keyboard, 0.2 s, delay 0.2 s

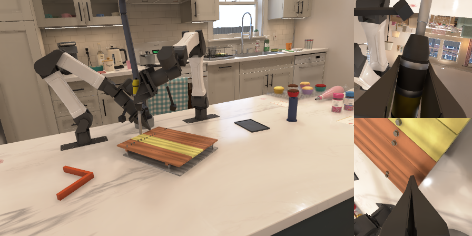R -149 359 1013, 66 75 -2, -75 66 0, 0. L -167 211 913, -93 35 -6, 5 -5 -100, 32. Camera 412, -2 30 95, 100 7 0

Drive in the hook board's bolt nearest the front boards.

L> f7 s2 i1 l1 x10
